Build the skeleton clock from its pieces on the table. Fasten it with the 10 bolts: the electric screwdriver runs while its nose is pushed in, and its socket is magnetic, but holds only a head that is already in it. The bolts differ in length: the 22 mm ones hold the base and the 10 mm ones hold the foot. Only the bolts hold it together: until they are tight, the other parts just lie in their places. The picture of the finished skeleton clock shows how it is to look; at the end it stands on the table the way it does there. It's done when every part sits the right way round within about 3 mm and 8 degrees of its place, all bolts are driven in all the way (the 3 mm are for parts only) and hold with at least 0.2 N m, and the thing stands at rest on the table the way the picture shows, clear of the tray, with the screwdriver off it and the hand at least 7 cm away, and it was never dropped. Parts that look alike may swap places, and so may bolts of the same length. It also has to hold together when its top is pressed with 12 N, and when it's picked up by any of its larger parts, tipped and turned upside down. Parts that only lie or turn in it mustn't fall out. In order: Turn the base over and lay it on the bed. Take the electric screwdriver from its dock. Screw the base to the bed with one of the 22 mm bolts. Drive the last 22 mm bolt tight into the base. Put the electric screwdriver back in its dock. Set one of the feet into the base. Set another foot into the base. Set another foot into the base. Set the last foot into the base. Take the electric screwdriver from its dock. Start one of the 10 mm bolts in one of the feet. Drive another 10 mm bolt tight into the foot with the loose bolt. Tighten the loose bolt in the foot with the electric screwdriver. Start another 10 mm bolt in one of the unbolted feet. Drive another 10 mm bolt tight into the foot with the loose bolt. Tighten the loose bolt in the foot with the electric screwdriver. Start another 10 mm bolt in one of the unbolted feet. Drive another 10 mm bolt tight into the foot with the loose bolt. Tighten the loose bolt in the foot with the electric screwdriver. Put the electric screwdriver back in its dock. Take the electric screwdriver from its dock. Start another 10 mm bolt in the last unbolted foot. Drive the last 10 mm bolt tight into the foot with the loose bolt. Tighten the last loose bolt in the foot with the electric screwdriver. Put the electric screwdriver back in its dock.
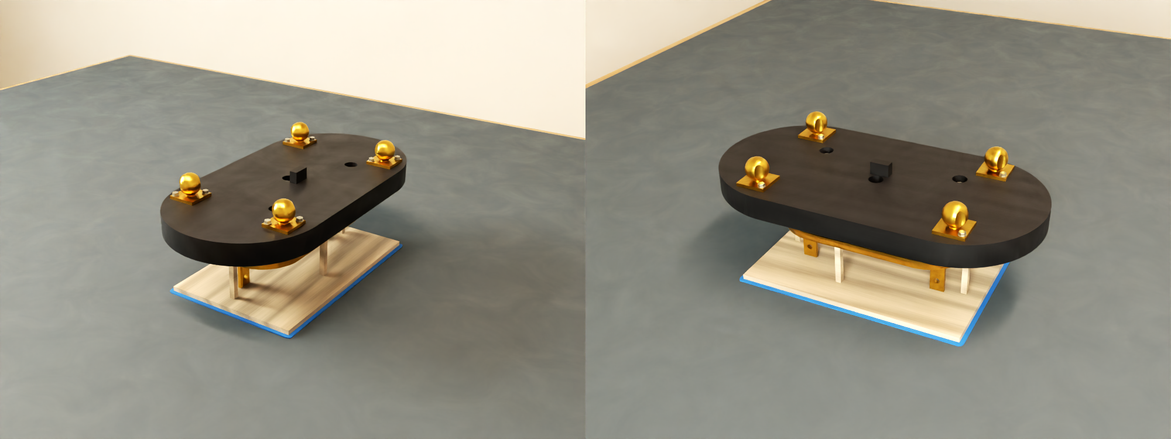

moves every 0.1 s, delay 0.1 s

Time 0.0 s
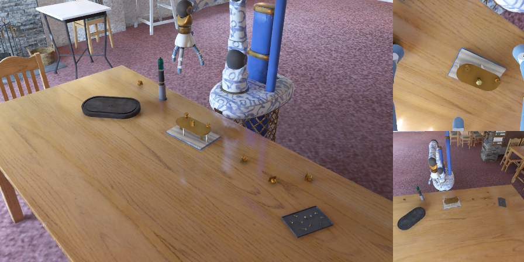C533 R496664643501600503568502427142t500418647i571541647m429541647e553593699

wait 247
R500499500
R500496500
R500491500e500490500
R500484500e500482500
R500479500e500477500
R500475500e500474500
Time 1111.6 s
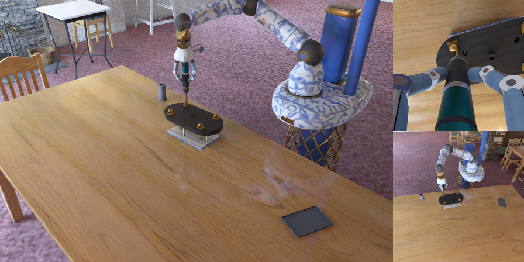C533 R493673621505600504505503400028t500475646i519511646m484510646e565599657

Ri508505500
R500502500499500501500t500496501i506503501m492504501
R500502498497500501500t500500501i502501500
R500501498496500501500t500504500i496498500m503498500
Rt500505500
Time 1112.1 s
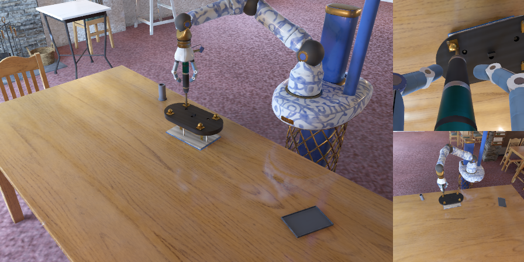C533 R493673620504600502505501400045t500469647i526515647m475515646e566599658

R500502500t500505500i496498500
Rt500505500i496498500m504498500
Rt500499500i496498500m504498500
Ri496497500
Ri496497500m504498500
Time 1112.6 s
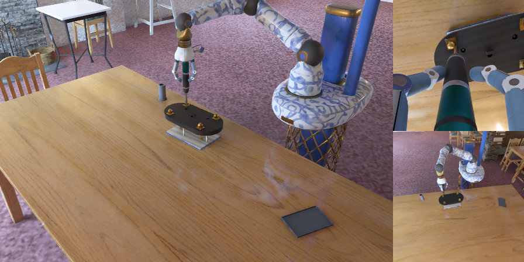C533 R493672620503600500505500400034t500473647i521512646m480512646e566599658

Ri496497500m504498500
Ri496498500m504498500
Ri501500500m504497500
Ri501500500m504497500
hold
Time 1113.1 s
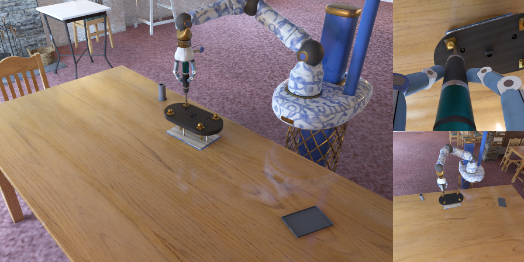C533 R493672620503600500505499400028t500471647i517510647m485509646e566599658

Rm504498500
Rt500501500i498499500m501500500
R500503500t500513495i484491491m515491491
R500504500t500525488i470483479m528484478
R500505501t500533482i463479468m535479466
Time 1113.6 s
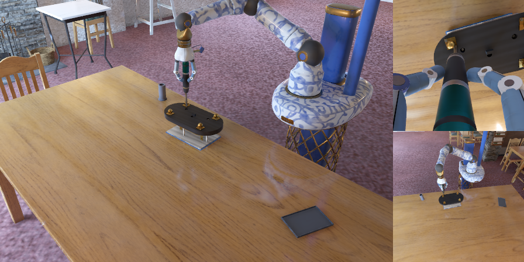C533 R493673620503600500505499400025t500472647i517510647m488507647e566599658

R500506501t500531483i465479470m534480468
R500506501
R500506500i467478471
R500506500m532479469
R500507501
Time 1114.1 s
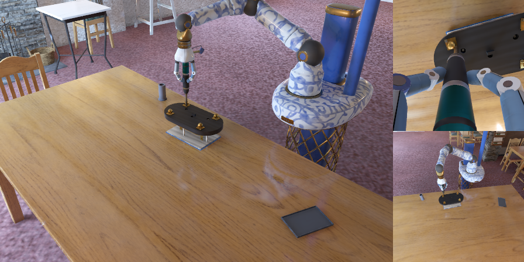C533 R493674620503600500505500400021t500475646i514510645m491507645e566599658

R500508501
hold
Ri466479470
hold
R500508500
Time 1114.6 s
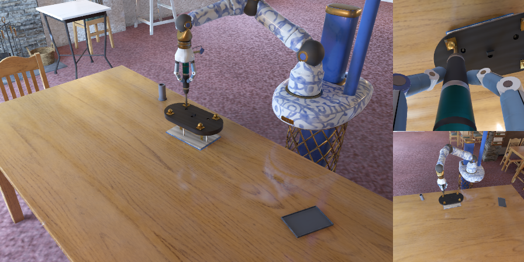C533 R493674620503600500505500400021t500475645i514510645m491507645e566599658

R500509500m533479469
hold
hold
R500510500
hold
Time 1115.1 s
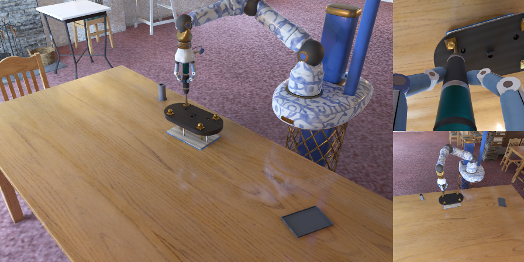C533 R493674620503600500505500400021t500475645i514510645m491507645e566599658

hold
hold
R500511501
hold
Rm532479469
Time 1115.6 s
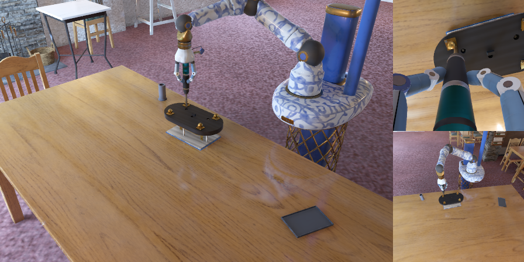C533 R493674620503600500505500400020t500475645i514510645m491508645e566599658

R500512501
hold
hold
hold
hold
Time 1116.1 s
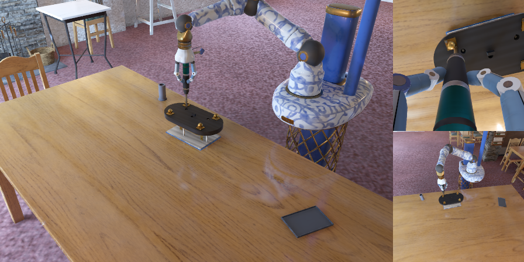C533 R493674620502600500505500400020t500475645i514510645m491508645e566599658

hold
R501511501
hold
hold
hold
